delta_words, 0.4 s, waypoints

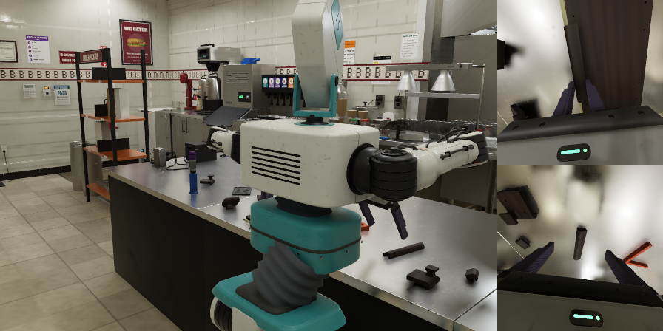R 455 481 1314, 43 87 25, -50 -1 86, 128. L 80 555 1751, 0 100 1, 49 1 -87, 28. Base. Camera 588, 0 20 98, 100 0 0

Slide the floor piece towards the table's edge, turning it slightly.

R right 14 down 29 away 9 tipaway 0 close 41 L up 1 near 1 tipnear 1 open 22 B500500500
